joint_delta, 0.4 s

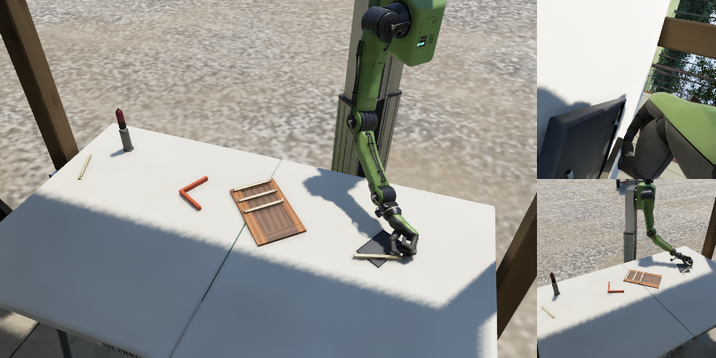R joints 8 15 51 7 -63, 565 -364 21, 61 -68 -40, 72 69 -8, 0, tips 17 39 106, 19 52 108, 6 44 68, -10 41 61. Torso joints 820. Base. Camera 1225 -1198 1197, -68 35 -65, 47 89 -1

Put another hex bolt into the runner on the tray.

R504499463571492500t500502500i500498499m500500500r500500501 B500500500
